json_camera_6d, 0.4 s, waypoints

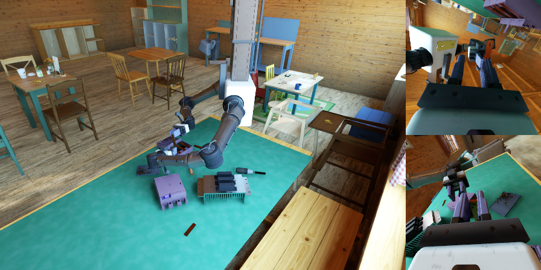R -187 -8 1541, -56 42 -71, -80 -8 59, 18. L -185 91 1443, 44 -27 86, -90 -9 43, 34. Base. Camera 1024, 0 -85 -53
{"right": {"position": [-0.187, -0.008, 1.541], "rotation": [-0.185, -0.905, -0.384, -0.805, -0.084, 0.587], "gripper": 0.018}, "left": {"position": [-0.185, 0.091, 1.443], "rotation": [0.037, 0.959, 0.282, -0.897, -0.092, 0.433], "gripper": 0.034}, "base": [0.000, 0.000, 0.000]}

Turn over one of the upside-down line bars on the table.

{"right": {"position": [-0.155, 0.011, 1.528], "rotation": [-0.071, -0.946, -0.316, -0.885, -0.087, 0.457], "gripper": 0.000}, "left": {"position": [-0.181, 0.081, 1.482], "rotation": [0.059, 0.946, 0.318, -0.890, -0.094, 0.447], "gripper": 0.034}, "base": [0.000, 0.000, 0.000]}
